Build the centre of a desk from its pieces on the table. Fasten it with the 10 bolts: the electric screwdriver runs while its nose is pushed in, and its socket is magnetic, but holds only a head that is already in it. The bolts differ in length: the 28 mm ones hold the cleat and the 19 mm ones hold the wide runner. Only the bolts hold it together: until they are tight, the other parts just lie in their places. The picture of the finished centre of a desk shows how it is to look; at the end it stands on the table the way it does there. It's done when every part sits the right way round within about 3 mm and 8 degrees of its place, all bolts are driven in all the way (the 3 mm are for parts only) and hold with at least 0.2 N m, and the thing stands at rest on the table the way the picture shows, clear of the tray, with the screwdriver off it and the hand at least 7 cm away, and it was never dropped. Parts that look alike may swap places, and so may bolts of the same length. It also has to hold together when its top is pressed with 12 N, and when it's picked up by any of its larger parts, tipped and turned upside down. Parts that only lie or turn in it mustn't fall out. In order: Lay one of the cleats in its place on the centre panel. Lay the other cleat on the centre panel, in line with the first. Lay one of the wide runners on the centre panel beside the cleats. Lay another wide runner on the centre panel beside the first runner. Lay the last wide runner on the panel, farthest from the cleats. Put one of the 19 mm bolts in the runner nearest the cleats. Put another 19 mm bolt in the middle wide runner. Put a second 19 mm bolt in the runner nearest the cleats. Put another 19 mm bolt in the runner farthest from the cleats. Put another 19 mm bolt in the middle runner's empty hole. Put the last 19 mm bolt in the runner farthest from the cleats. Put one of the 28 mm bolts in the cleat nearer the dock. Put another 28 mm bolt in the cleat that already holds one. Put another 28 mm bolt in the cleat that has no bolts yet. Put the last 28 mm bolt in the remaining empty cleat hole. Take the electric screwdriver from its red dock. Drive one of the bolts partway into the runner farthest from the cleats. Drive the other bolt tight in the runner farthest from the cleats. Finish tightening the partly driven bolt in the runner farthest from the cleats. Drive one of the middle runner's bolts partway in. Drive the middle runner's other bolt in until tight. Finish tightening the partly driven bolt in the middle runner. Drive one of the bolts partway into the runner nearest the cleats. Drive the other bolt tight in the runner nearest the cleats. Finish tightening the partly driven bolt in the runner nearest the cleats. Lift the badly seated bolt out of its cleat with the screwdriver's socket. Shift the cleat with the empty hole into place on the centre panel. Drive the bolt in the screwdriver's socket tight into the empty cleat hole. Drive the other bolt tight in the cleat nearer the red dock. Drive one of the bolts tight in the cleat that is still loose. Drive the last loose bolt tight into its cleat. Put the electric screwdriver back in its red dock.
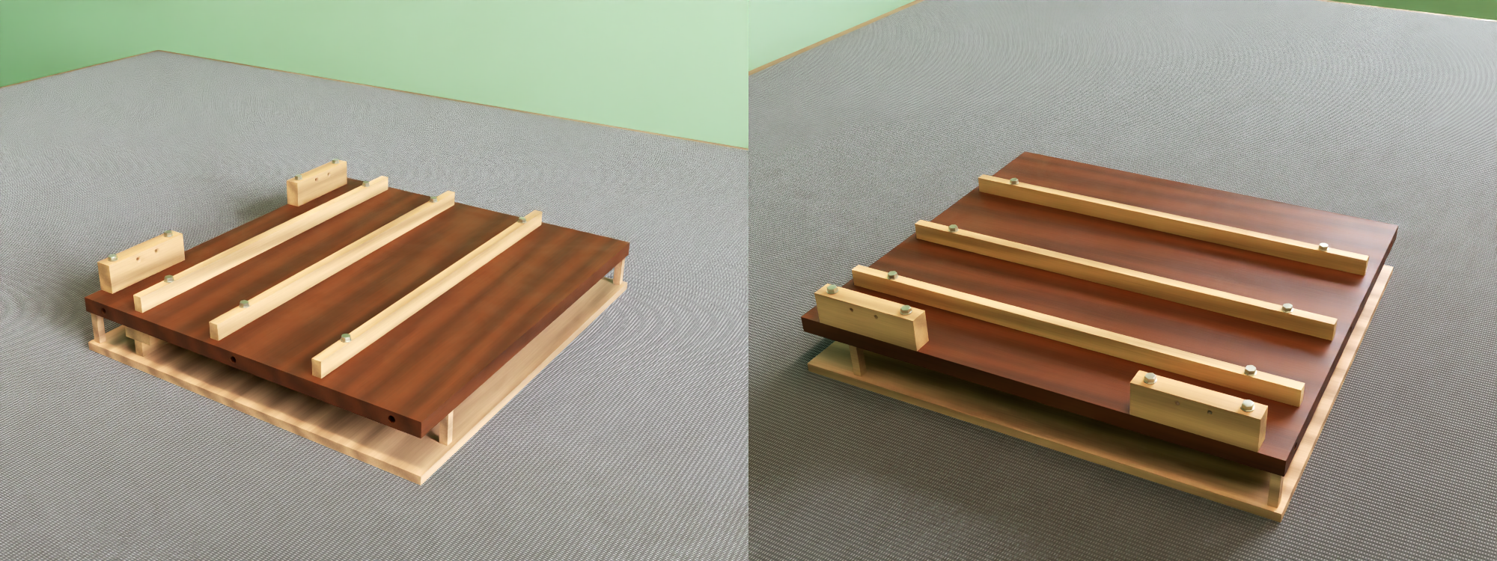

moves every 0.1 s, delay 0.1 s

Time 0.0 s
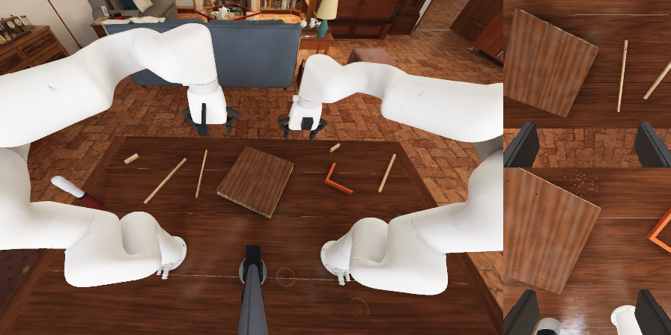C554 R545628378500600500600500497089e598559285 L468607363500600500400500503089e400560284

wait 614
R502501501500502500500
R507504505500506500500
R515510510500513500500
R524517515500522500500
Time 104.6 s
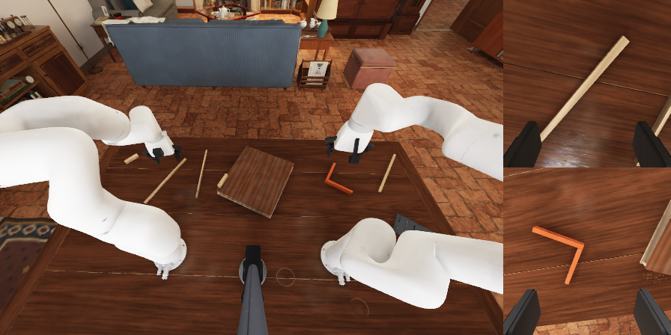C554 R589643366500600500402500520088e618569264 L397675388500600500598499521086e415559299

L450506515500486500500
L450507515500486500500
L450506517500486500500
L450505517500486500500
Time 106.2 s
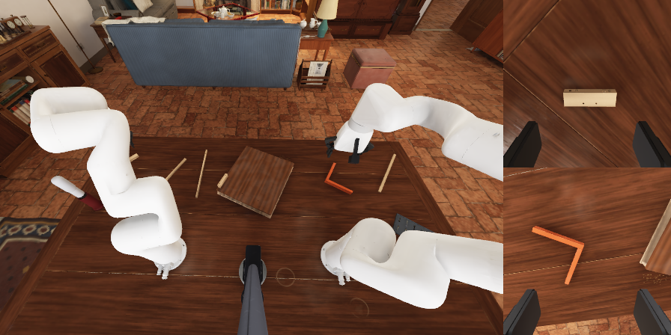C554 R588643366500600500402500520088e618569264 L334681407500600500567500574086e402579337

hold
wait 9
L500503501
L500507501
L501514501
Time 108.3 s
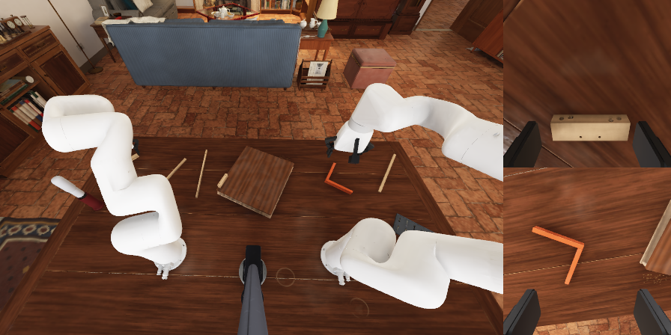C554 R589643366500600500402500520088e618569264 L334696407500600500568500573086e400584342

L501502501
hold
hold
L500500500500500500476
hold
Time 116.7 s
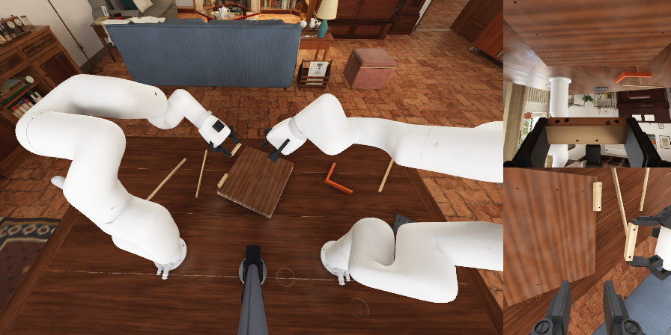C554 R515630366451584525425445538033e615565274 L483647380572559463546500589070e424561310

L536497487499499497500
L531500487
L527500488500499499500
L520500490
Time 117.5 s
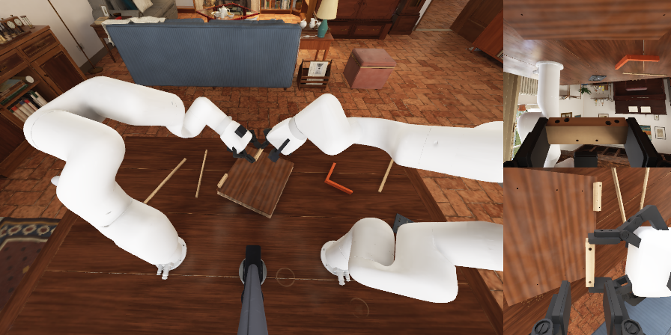C554 R515630366451584525425445538033e615565274 L505645372575555463544500590070e426561307

hold
hold
hold
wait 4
R499502501
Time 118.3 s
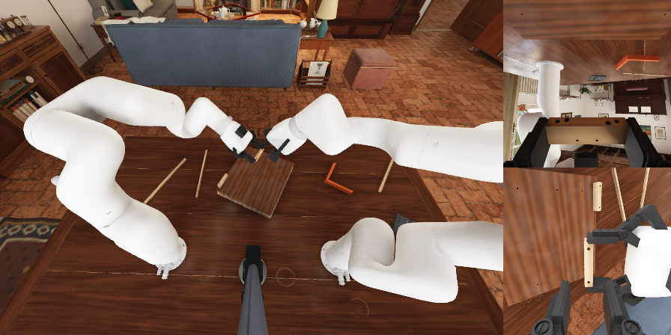C554 R515630366451584525425445538033e615565274 L505645372575555463544500590070e426561307

R497505503
R494511505500499500500
R490516506
R488519505e489494516
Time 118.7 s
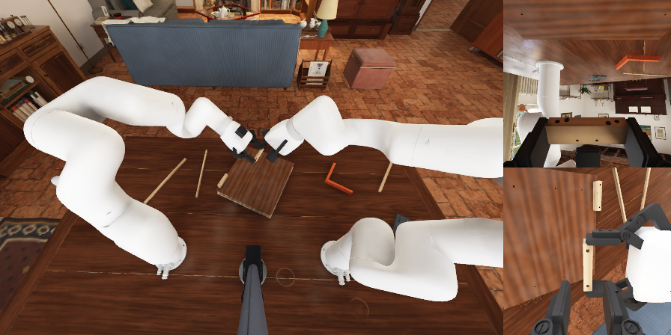C554 R514634368451584524425446537033e613564276 L505645372575555463544500590070e426561307

R489518504
R491515504
R492513503
R495510504
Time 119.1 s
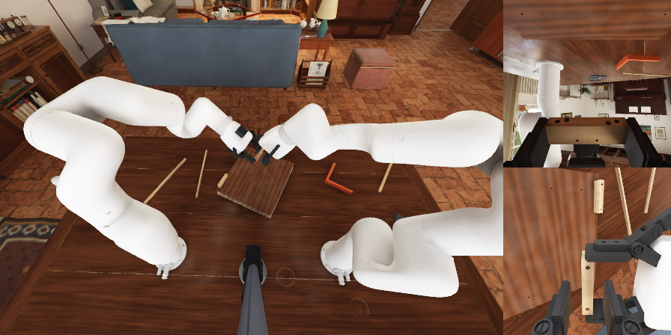C554 R509641370451584524425446537033e607562282 L505645372575555463544500590070e426560307

R496506503
R498504502
hold
hold
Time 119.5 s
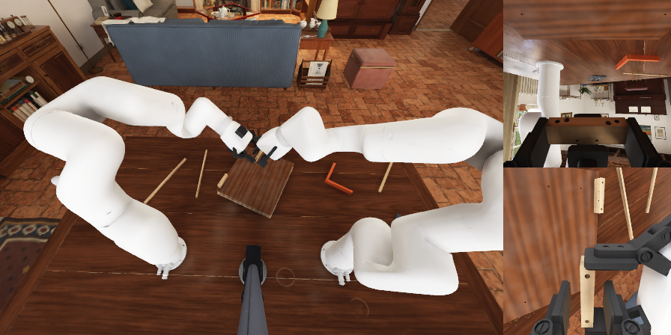C554 R508644371451584524425446537033e604561285 L505645372575555463544500590070e426561307

R500500499500500500468
hold
hold
hold
hold
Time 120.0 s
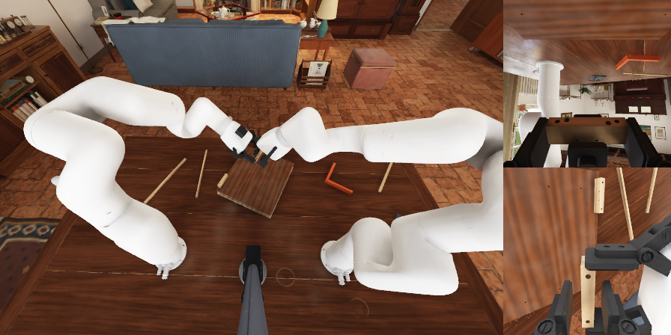C554 R508644370451584524425446537024e604561285 L505645372575555463544500590070e426561307

hold
hold
hold
hold
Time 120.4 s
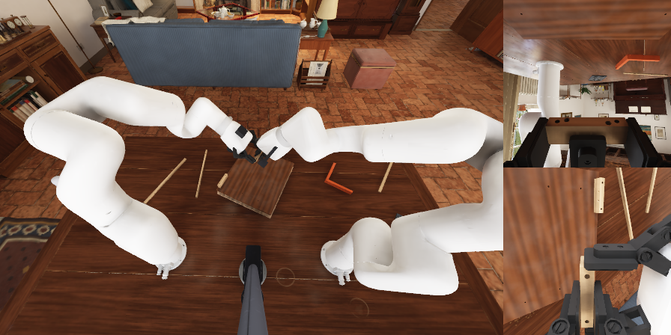C554 R508644371451584524425445537011e604561285 L505645372575555463544500590070e426561307

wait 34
L500500500500500500517
hold
hold
hold
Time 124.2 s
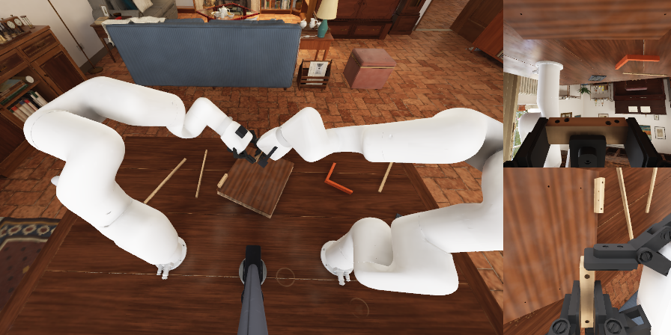C554 R508644371451584524425445537011e604561285 L505645372575555463544500590072e426560307

hold
hold
L500499500
L496497502
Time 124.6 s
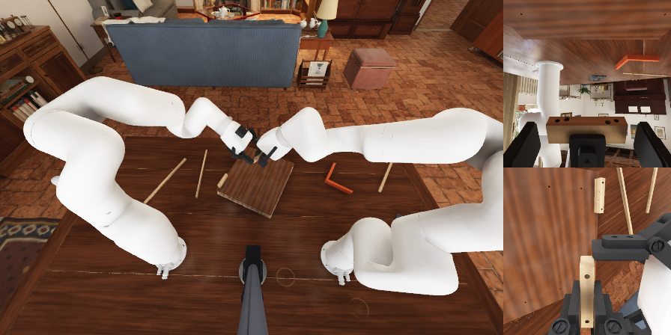C554 R508644370451584524425446537011e604561285 L505645372575555463544500590088e426560307

L491493504
L489491506500500500500
L490492505
L489493505
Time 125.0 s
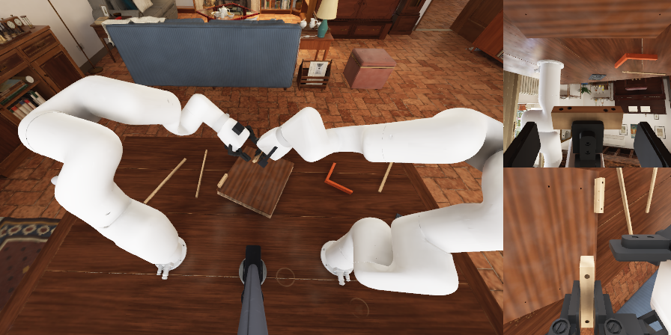C554 R508644371451584524425445537011e604561285 L502642373575555463544500590088e425560306

L487493506500501500500
L481491505501503502500
L471490506503505504500
L461490506506508507500
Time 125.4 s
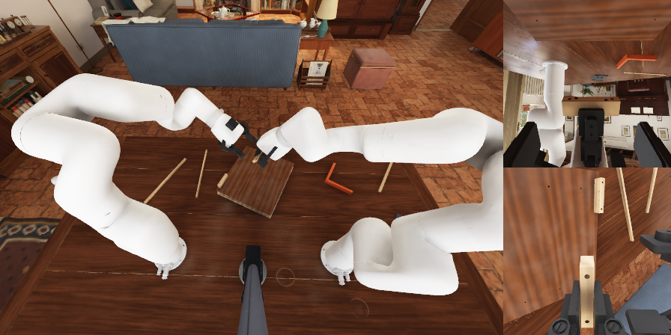C554 R508644370451584524425445537011e604561285 L495639376573557462547500589088e424560306

R500500501 L454495502507513511500
R497503505498500497500 L450499499510517514500
R494507512496500492500 L447504495512519515500
R489515522492500484500 L446505494514520516500
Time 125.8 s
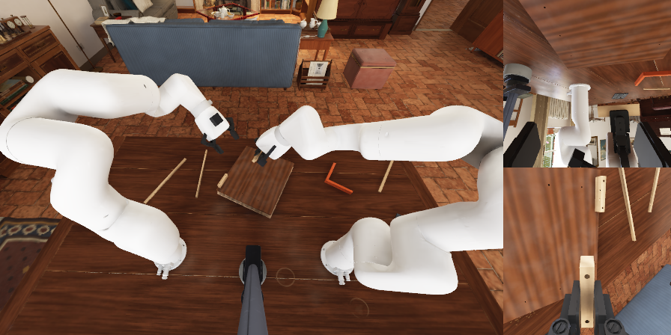C554 R507645372454586522423449538011e602560286 L475637376554572458563497577088e422559304

R486520531489500478500 L446505494515521516500
R482522536489500476500 L446504495517521514500
R480522540490500477500 L445502496518521513500
R480524540492500482500 L445502496519521512500e484499464
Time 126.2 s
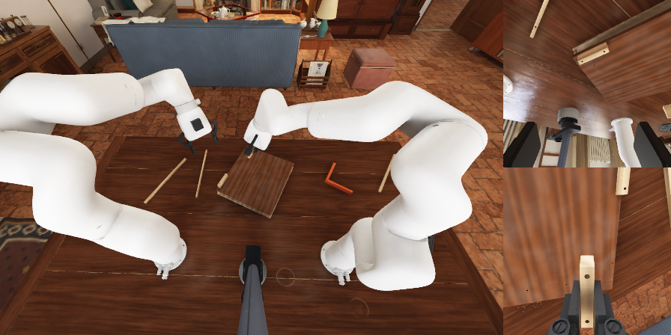C554 R500653386483598508412481544011e572560295 L451639374526590466584497555088e419558295

R480526540494500488500 L445504496519521511500
R482527540497500493500 L447505496519519509500
R485526539499500497500 L452506495519519508500
R488526532 L462504496515515506500
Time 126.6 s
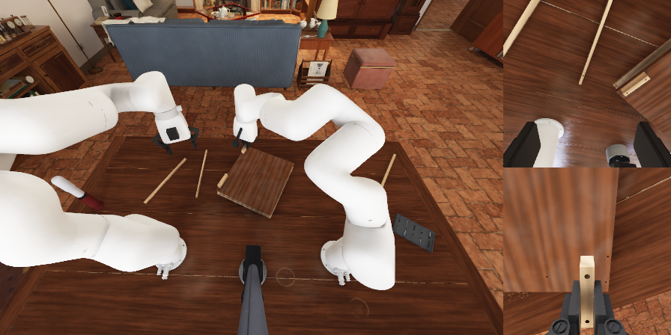C554 R492664403500600500410500544011e543576310 L428641372506599488596497527088e412559278

R491527523500500501500 L476503497510510504500
R494522514 L488502498
R496515506
R498505503
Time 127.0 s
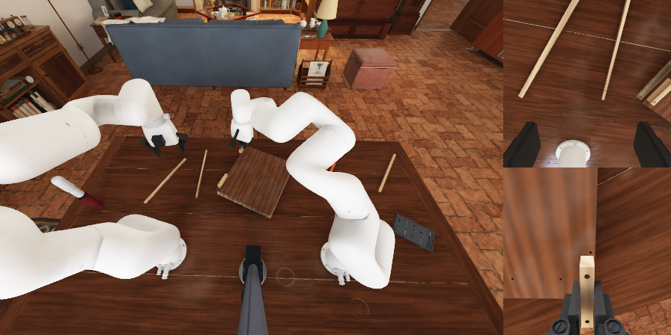C554 R489675411500600499410501544011e537587320 L419642371501600499599499515088e409562266

hold
hold
hold
hold
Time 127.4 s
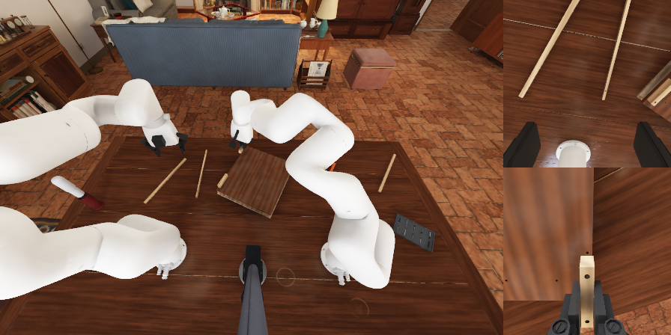C554 R488676412500600500410500544011e536588320 L419642371500600500599500515088e409562266

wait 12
R500502500
R501506501
R502510501
R502511501
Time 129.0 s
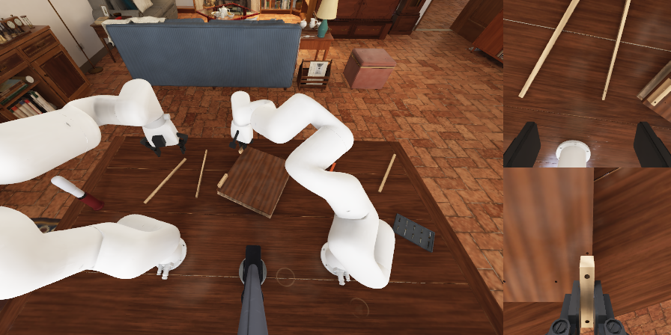C554 R489677412500600500410500544011e536588320 L419642371500600500599500515088e409562266

R500510501
R499509500
R500506500
R500503501
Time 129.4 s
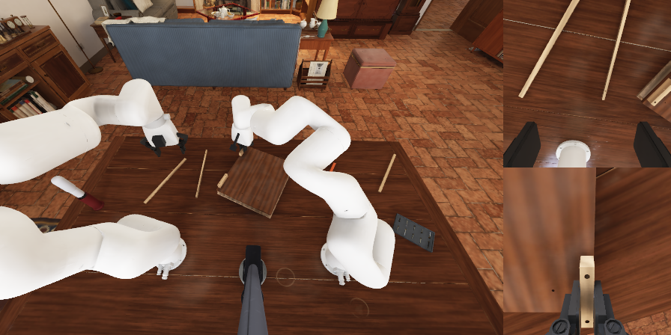C554 R489682412500600500410500544011e536589321 L419642371500600500599500515088e409562266

R500501501
R500501500
hold
hold
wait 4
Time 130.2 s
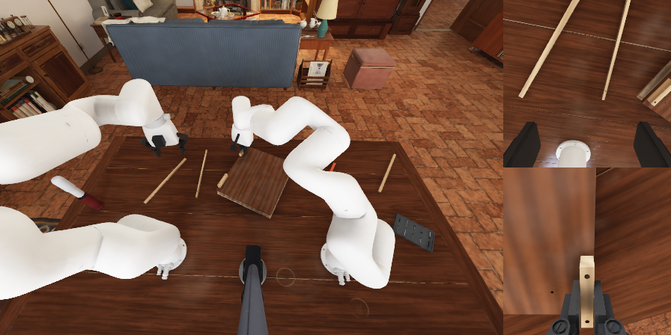C554 R489682412500600500410500544011e535590321 L419642371500600500599500515088e409562266

hold
hold
hold
hold
hold
hold
R499500500
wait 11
R500501500
R500502500
R500503500
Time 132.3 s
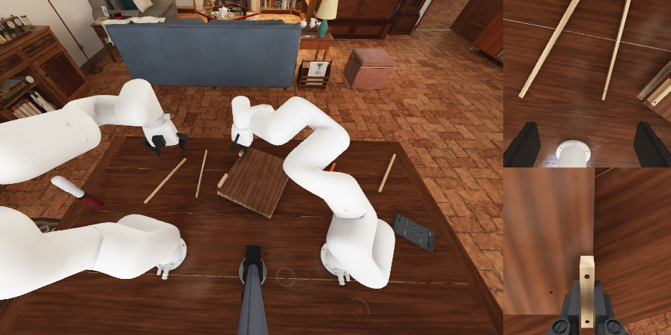C554 R488682412500600500410500544011e535590322 L419642371500600500599500515088e409562266

R500503500
R500503500
R500503500
R500504500
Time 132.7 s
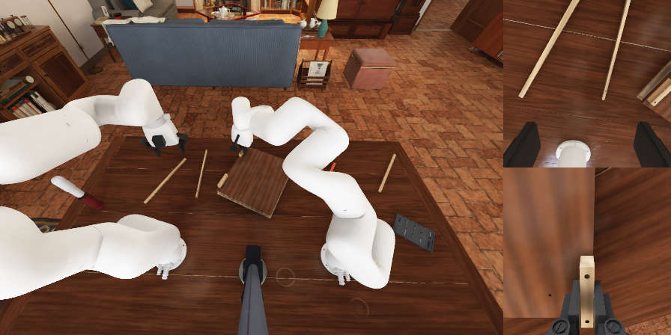C554 R488683412500600500410500545011e535590322 L419642371500600500599500515088e409562266

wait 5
Re507497506
hold
hold
hold
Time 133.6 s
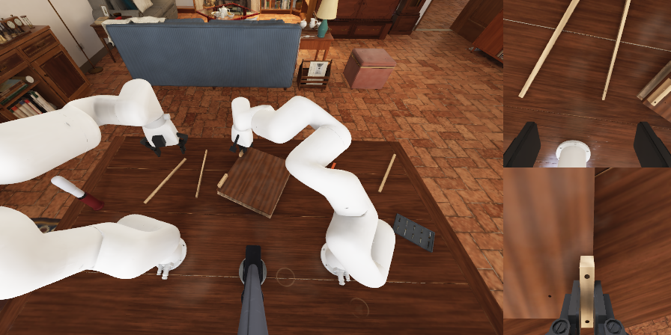C554 R488683412500600500410500544011e537590323 L419642371500600500599500515088e409562266

hold
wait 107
R500503500500501500515
hold
hold
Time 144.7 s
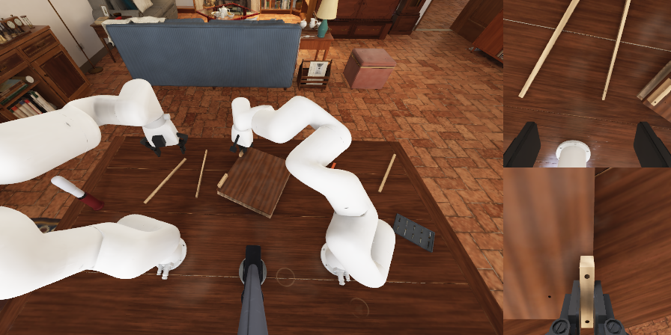C554 R488684412500600500411500545011e537590323 L419642371500600500599500515088e409562266

R500500500
hold
hold
R500497500 L501501501501501500495
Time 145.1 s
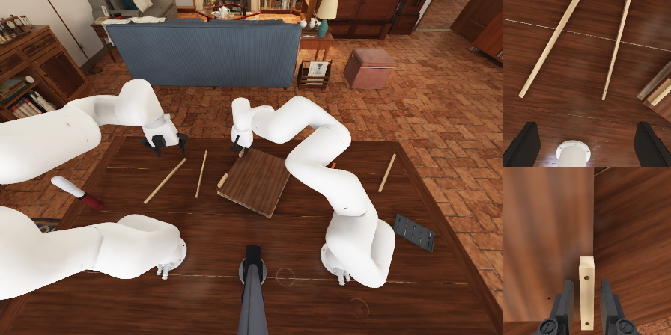C554 R488684412500600500411500545026e537590323 L419642371500600500599500515088e409562266

R499489501 L502504503
R500475501 L504508506500501500481
R502461500 L506512510499502500500
R504453499 L507514514500502500480
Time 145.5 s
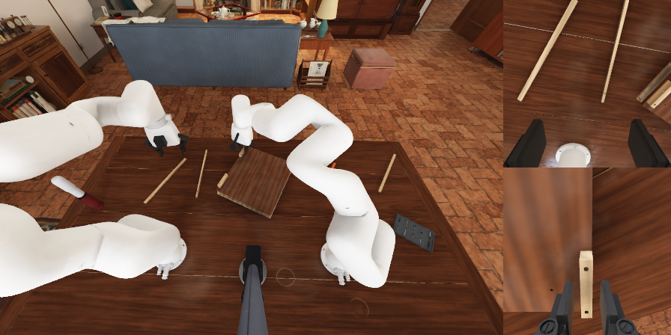C554 R488679412500600500411500545026e538588323 L420644372500600500599500514074e409561268

R506448498500499500500 L509518515500502500500
R513450496 L511520517501503500477
R521454492500498499500 L512522520501504500500
R529461487499498499500 L514525524501504500480
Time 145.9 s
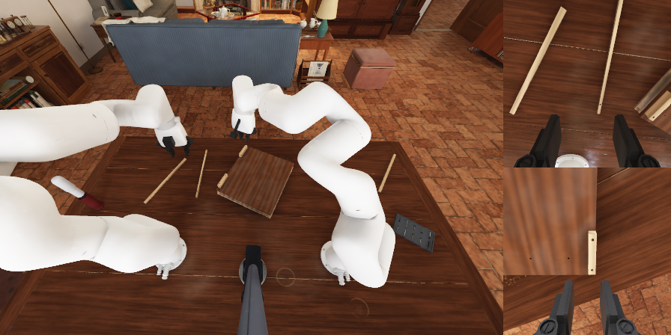C554 R492658412499600501410499545026e543580319 L424651379500600500600500510048e412559277

R533466482499497500500 L517531526500504500500
R539470482500497500500 L517533528500505500492
R543474479500497499500 L516534530501505500500
R545477479499497499500 L513529525501504500500
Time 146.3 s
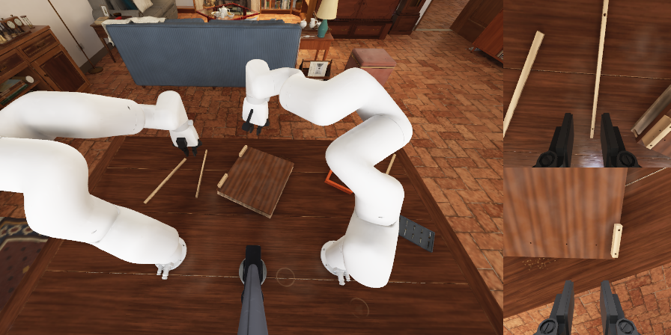C554 R506642405499600501409499541026e555569310 L430663390500600499600500503024e417558295

R545482479499496500500 L510520517501503500500
R547486479499496500500 L506510511
R546487480500497499500 L503504504501501500500
R547490478499497499500
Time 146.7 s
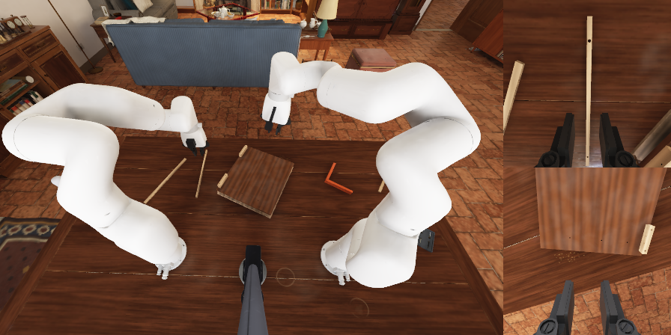C554 R525634396499600501407499536026e572560299 L435673398500600499600500499025e422560307

R547493477499497500500
R549498475499496499500
R549501477500496499500e543502475
R549504478500496500500
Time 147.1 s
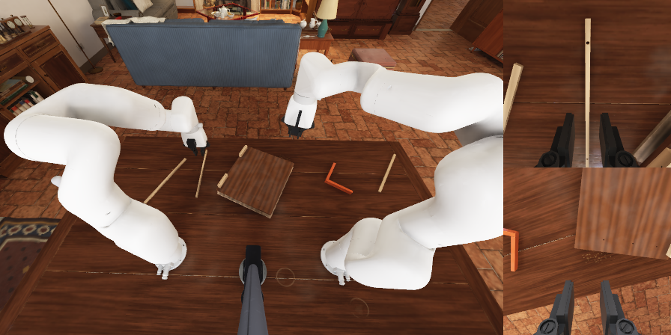C554 R546631386499600500405499531026e589558288 L435673398500600500600500498025e423560307

R549507478500497500500
R548510478499497499500
R549513478499497499500
R545516479500496500500e526514473
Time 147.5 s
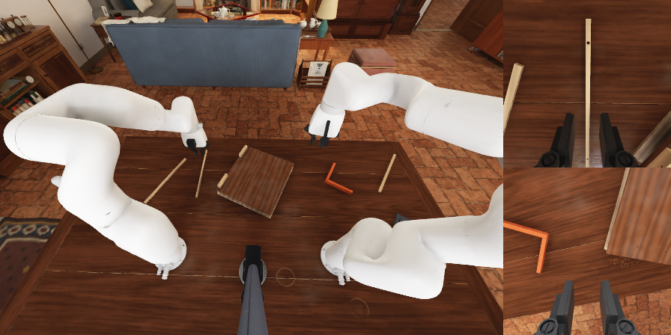C554 R568634376499600500403499526026e605562276 L435673398500600500600500498025e422560307

R542517479500497500500
R533514482500498499500
R522510488500498499500
R513505494
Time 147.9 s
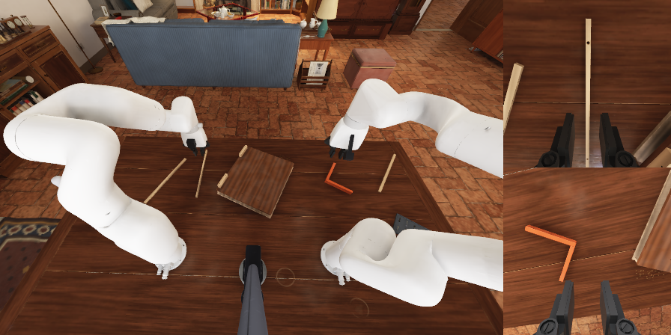C554 R585641367499600500402499522026e615567265 L435673398500600500600500498025e422560307

R506502498
hold
hold
hold
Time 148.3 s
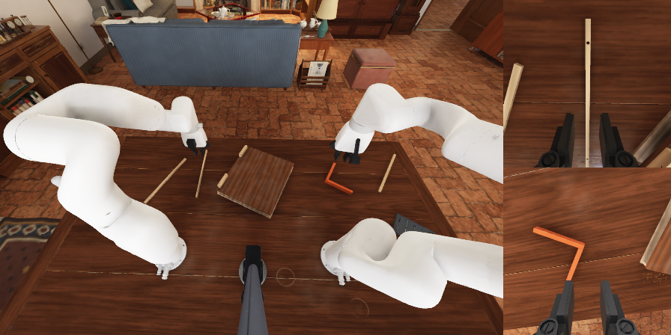C554 R589642365500600500402500520026e616569262 L435673398500600500600500498025e422560307

hold
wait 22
L500505500
L500512500
L501523500
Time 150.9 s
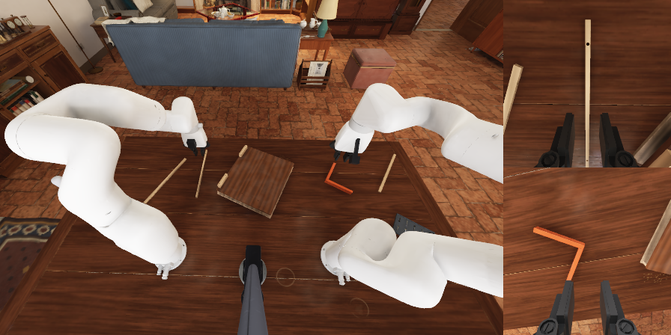C554 R589642366500600500402500520026e615568263 L435674398500600500600500498025e423560307

L501530502
L502533501
L501529501
L501523500
